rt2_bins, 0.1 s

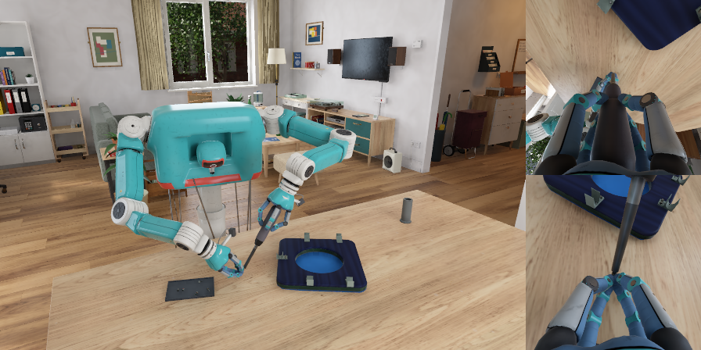R 469 9 43, -1 70 -72, 82 -41 -40, 0, tips 0 -4 123, 4 0 123, 0 6 123, -6 0 124. L 469 107 189, 0 -51 -86, 42 78 -46, 22, tips 0 17 122, 18 0 122, 0 -18 122, -17 0 122. Base. Camera 1447 -210 703, -91 28 -32, 30 95 -2

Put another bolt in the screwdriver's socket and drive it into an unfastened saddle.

0 128 128 128 128 128 128 255 128 128 128 128 128 128 128 128 128 128 128 128 127 127 126 128 128 126 240 128 128 128 128 128 128 128 128 128 128 128 128 128 128 128
